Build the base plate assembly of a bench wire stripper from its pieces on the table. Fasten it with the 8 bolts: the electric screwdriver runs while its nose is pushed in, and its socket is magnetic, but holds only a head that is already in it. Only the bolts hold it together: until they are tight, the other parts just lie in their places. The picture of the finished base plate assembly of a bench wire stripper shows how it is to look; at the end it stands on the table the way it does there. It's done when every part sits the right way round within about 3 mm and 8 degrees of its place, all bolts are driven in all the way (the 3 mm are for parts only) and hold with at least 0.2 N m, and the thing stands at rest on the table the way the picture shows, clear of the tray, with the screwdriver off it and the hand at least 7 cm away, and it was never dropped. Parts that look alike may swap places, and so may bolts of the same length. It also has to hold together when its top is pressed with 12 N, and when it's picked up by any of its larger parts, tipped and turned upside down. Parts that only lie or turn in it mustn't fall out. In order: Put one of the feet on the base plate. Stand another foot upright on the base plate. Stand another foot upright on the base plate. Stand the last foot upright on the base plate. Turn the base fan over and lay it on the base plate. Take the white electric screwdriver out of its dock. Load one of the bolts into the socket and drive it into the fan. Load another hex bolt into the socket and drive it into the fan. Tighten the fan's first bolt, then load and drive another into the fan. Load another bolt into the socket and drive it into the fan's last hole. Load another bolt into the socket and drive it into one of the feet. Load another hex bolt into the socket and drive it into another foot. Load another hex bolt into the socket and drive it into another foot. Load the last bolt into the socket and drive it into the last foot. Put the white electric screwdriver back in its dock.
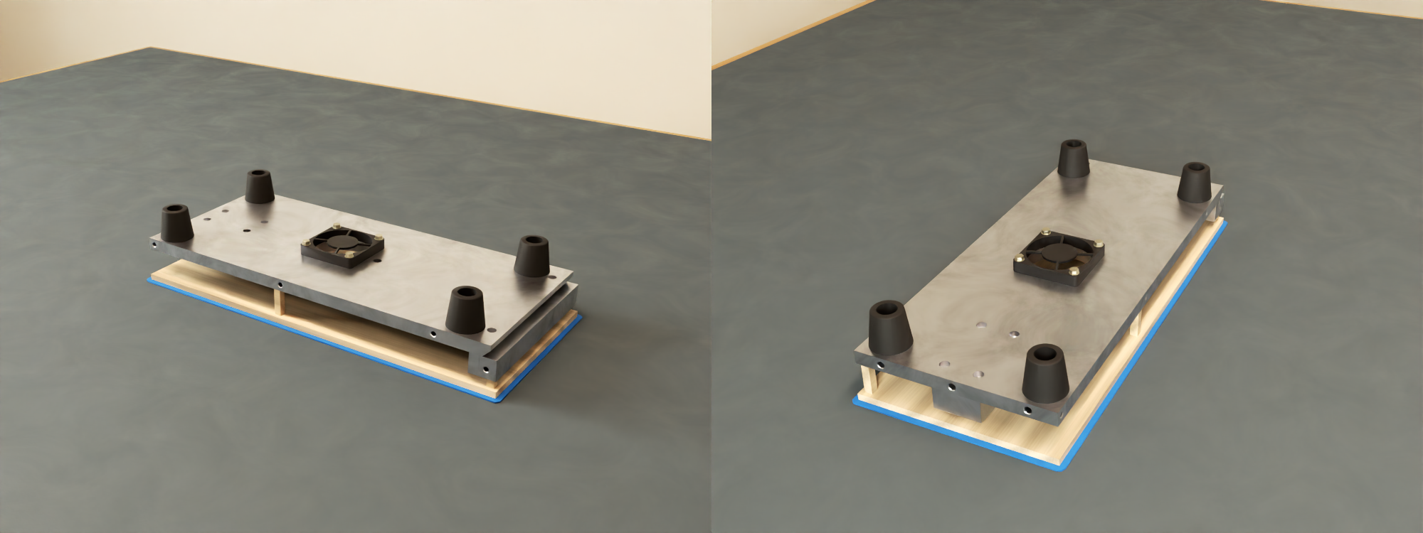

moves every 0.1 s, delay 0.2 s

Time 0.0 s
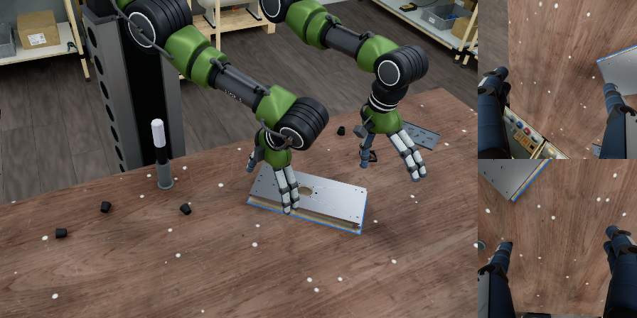C542 R520673416500600500558500419126t500425646i512574647m488574647e461590447 L586661421529588462449548571126t500575645i512426647m488426647e528598500

R498499501 L499499501
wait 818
B499505500
B498514500
B497524500
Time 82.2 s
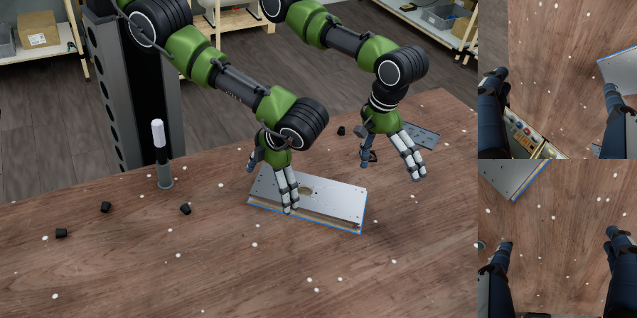C542 R520673416500600500558500419126t500425646i512574647m488574647e462590448 L586661421529588462449548571126t500575645i512426647m488426647e529598500

B495533500
B494542501
B493549501
R500498503 B492555500
